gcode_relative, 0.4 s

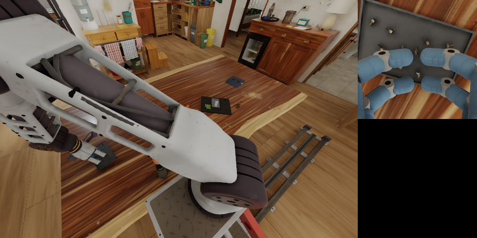R 712 351 791, 9 -15 -98, -88 -48 -1, 7, tips 18 -12 130, 18 11 130, -18 12 130, -18 -12 130. Base. Head -34 50. Camera 270 147 1388, 53 -36 -77, -56 -83 0

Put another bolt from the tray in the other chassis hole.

G91 G1 X-0.4 Y0.2 Z-9.1
